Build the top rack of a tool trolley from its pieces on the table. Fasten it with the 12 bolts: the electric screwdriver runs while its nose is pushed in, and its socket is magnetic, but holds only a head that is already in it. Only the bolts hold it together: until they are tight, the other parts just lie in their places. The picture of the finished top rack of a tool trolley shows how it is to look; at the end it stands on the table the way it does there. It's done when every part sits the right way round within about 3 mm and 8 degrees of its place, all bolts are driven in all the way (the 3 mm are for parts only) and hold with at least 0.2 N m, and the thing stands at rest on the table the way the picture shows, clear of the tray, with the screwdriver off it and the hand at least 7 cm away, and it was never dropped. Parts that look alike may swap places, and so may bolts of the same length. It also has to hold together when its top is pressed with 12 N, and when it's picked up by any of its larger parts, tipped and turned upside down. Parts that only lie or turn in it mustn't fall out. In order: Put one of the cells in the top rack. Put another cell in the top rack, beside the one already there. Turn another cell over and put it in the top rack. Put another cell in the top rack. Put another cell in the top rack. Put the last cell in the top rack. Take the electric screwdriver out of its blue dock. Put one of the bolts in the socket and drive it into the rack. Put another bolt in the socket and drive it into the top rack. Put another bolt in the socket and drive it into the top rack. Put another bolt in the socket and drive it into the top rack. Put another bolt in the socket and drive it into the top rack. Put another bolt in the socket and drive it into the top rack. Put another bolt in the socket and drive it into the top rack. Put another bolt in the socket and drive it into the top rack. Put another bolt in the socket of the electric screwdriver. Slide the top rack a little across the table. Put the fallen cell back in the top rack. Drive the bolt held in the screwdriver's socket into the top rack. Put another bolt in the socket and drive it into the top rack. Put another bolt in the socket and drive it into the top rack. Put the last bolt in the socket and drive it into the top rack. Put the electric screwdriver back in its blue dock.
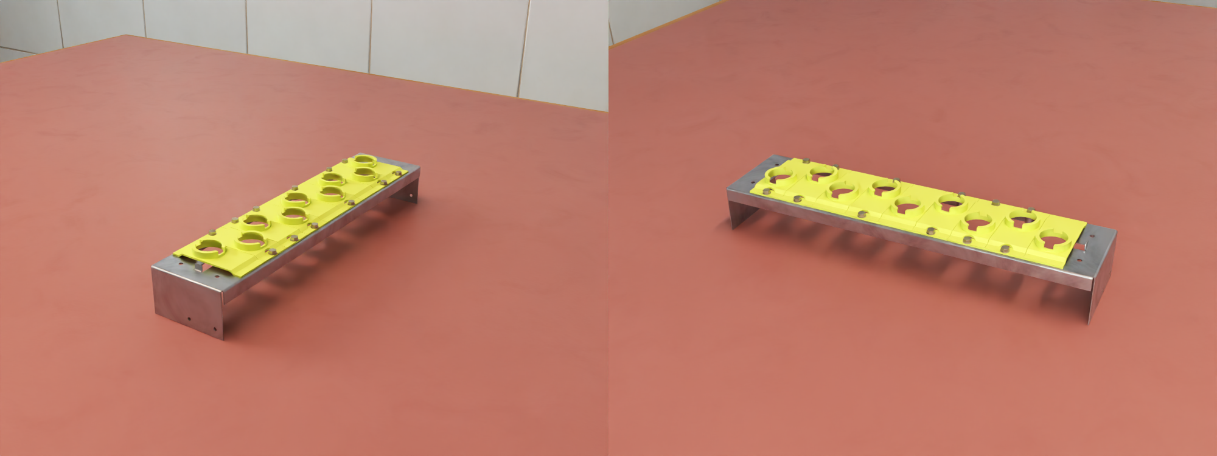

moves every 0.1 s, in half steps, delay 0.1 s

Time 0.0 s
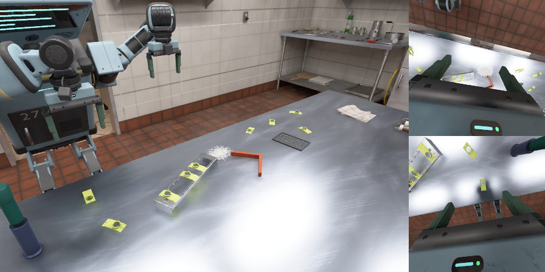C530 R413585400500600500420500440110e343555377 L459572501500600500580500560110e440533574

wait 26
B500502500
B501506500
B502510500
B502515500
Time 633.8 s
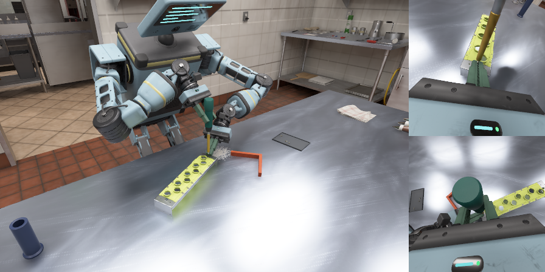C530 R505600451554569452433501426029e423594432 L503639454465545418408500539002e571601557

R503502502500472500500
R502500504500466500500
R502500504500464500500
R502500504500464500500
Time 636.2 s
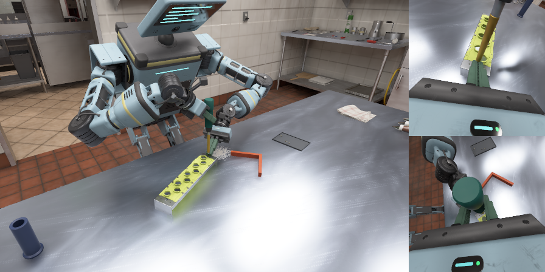C530 R506600456559569542558500418029e404596429 L503639454465545418408500539001e571601557

R501500498502510501500
R501500498502506501500
hold
hold
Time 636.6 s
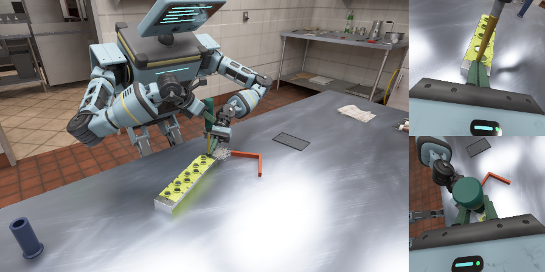C530 R506600455562569537552500415029e403596429 L503639454465545418408500539001e571601557

R500500500500500500500
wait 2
Re553592543
hold
L502508501
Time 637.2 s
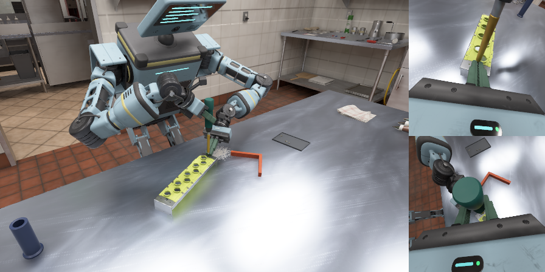C530 R506600456561570537552499415029e407603431 L503639454465545418408500539001e571601557

hold
hold
hold
hold
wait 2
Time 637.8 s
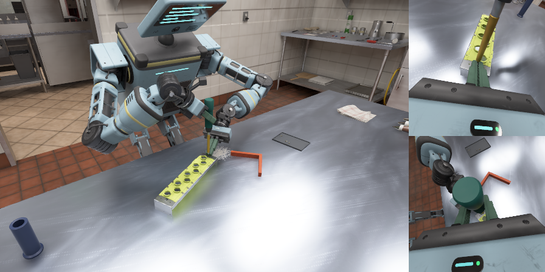C530 R506600455562569537552500414029e410608434 L503639454465545418408500539002e571601557

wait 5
L502506501
L502502501
hold
hold
L502502501500500500514
L500502500500500500507
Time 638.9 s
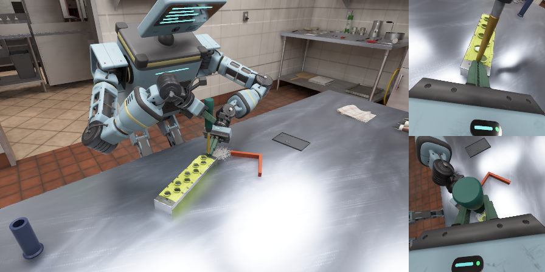C530 R506600455562569537552500414029e410608434 L503639454465546418408500539001e571601557

hold
hold
R500496500
R500492500
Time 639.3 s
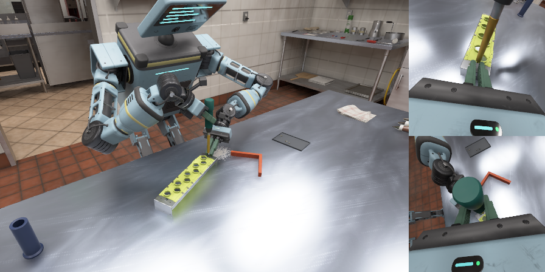C530 R506601455562569537552500414029e410608434 L503639454465546418408500539007e571601557

R498488496
R494484494500502500500
R487486487499514502500
R476490482498530503500 L499504502
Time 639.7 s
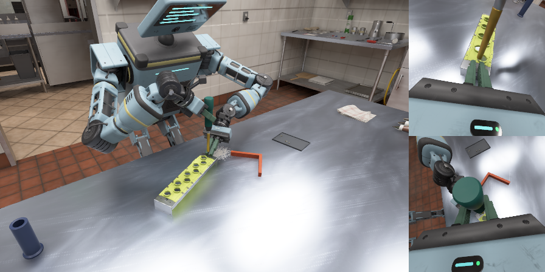C530 R505598455562569537551500414029e410607433 L503639454465546418408500539007e571601557

R465494477499546504500 L499506502
R454500472499560502500
R455506474499560497500 L502508501
R466510479501548496500
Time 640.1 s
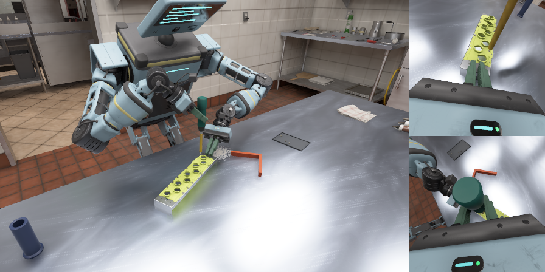C530 R498597450569571514520500402029e400606432 L503639454465545418408500539007e571601557

R480514487502530497500 L502508501503500499500
R492514494501512498500
R498510499 L500508500
R500506500500500500500
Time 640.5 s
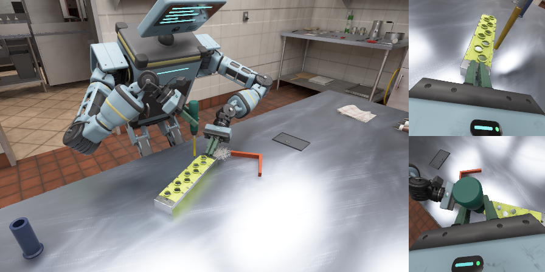C530 R493600447572569497495500400029e393609433 L503639454465545418408500539007e571601558

hold
hold
hold
R501498498
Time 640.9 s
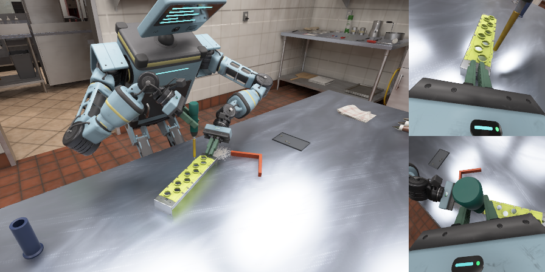C530 R493601447572569497495500400029e393609434 L503639454465545418408500539007e571601557

hold
hold
hold
hold
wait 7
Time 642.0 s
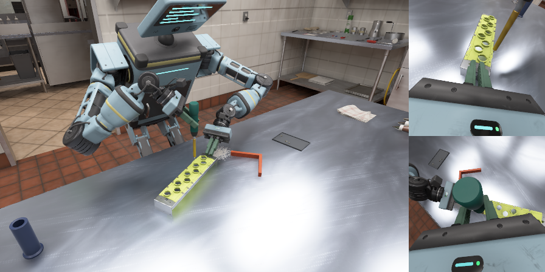C530 R493601447572569497495500400029e393609434 L503639454465545418408500539007e571601557

hold
hold
hold
hold
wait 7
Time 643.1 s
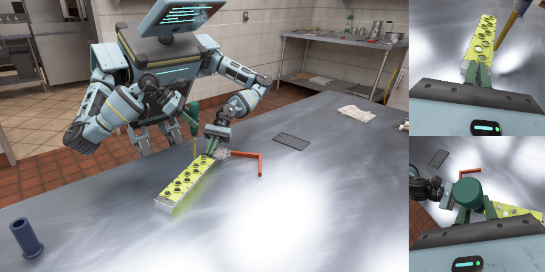C530 R493601447572569497495500400029e393609434 L503639454465545418408500539007e571601557

hold
hold
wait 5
R500502500
R499508497
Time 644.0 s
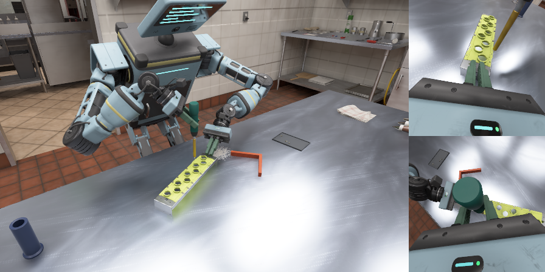C530 R493601447572569497495500400029e393609434 L503639454465545418408500539007e571601557

R499510497
R501508498
R500506500
hold
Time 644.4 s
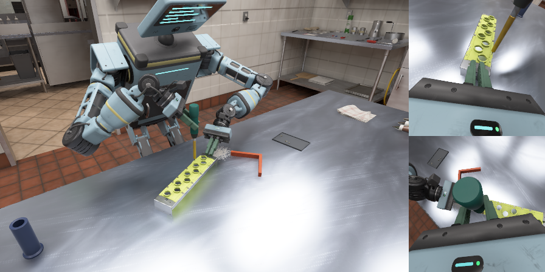C530 R493603446572569497495500400029e392610434 L503639454465545418408500539007e571601557

hold
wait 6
R501500498
hold
hold
